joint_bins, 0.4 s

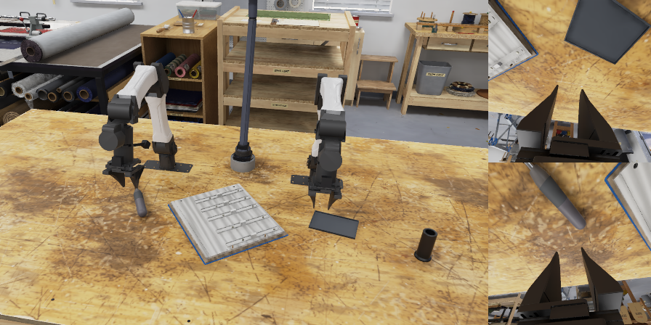R joints 0 9 94 63 90 -1, 390 -299 120, 24 0 -97, -1 100 -1, 40. L joints 0 9 94 62 90 0, 392 303 122, 26 0 -97, 0 100 0, 39. Camera 1373 222 798, -86 -14 -49, -17 99 2

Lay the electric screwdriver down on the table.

127 126 129 125 127 130 136 128 128 128 128 128 128 135
